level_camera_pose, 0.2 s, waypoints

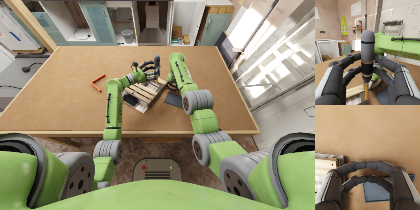R 115 643 548, 1 100 2, 90 0 -43, 0, tips 18 -7 129, 18 4 129, -18 7 130, -18 -7 130. L -7 420 516, 82 0 57, 57 0 -82, 23, tips 18 19 146, 18 -20 146, -18 -20 146, -18 19 145. Base. Head 0 58. Camera 1420, 0 85 53, 100 0 0
R529661387501600502590500457000t500500500i500500500m500500500r500500500 L498605379582500557557500418023t500500500i500500500m500500500r500500500 B500500500 E500500

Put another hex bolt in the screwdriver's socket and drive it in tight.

R529660387500600502591501459000t500506496i500490494m500489493r500511493 L498605379582500557557500418009t500470484i501544472m501544472r501458475 B500499500 E502500
